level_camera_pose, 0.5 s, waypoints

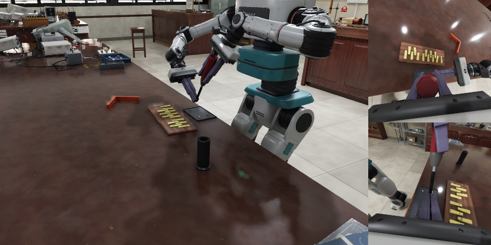R 48 418 1206, 40 62 -67, -86 0 -51, 2. L 81 299 1135, -50 83 23, -45 -48 75, 33. Base. Camera 489, 0 40 91, 100 0 0
R512604551540562433414500449002 L520575534450583523455452575033 B500500500

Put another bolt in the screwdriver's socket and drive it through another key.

R512605551540562433414500449000 L520576535450583523455452575000
